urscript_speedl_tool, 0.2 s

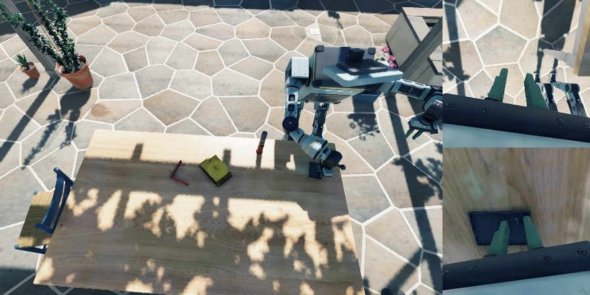R 640 1393 619, 1 100 1, -1 1 -100, 25. L 1097 1148 743, -1 99 -15, -96 3 29, 30. Base. Camera 2187, 0 86 50, 100 0 0

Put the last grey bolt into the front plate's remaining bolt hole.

speedl(in_tool([-0.009, 0.006, 0.018, 0.00, 0.00, 0.07]), a=5) # right
rq_move(217) # right
speedl(in_tool([0.000, 0.000, 0.000, 0.00, 0.00, 0.00]), a=5) # left
rq_move(185) # left
set_base([0.000, 0.000, 0.00])
